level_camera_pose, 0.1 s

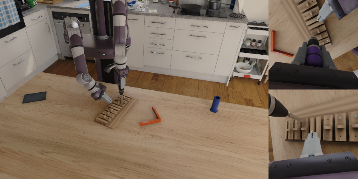R -161 814 1014, 60 80 6, -32 31 -90, 2. L -80 699 1030, -1 100 0, -43 0 90, 35. Base. Camera 876, 0 58 81, 100 0 0
R460703504560580506468531410002 L480675507499600500457500590035 B500500500

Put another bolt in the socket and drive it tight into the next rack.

R462708503561579506469530410000 L480676508500600500457500590026
